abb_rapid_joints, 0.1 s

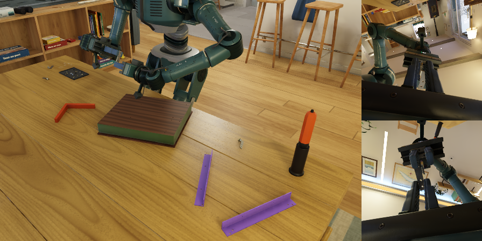R joints 18 6 -29 106 -93 60 94, 393 103 252, 0 100 0, -86 0 -50, 11. L joints 54 62 -82 100 -5 53 -146, 406 120 208, -1 -100 0, 87 0 50, 14. Torso joints 396. Base. Camera 1113 1070 661, -64 -56 -52, -66 75 0
T_ROB_R: MoveAbsJ [18.5,6.0,-29.0,106.4,-92.5,60.5,93.9], vmax, fine, tool0;
T_ROB_R: g_MoveTo 10.9;
T_ROB_L: MoveAbsJ [54.2,62.4,-82.0,100.1,-4.8,53.0,-145.6], vmax, fine, tool0;
T_ROB_L: g_MoveTo 14.3;
Set_torso [395.8];
Set_base [0.0,0.0,0.0];

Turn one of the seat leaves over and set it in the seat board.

T_ROB_R: MoveAbsJ [18.4,6.0,-29.0,106.4,-92.5,60.5,93.8], vmax, fine, tool0;
T_ROB_R: g_MoveTo 0.0;
T_ROB_L: MoveAbsJ [54.6,61.8,-82.6,100.5,-4.6,51.8,-145.9], vmax, fine, tool0;
Set_base [-0.1,0.0,0.0];
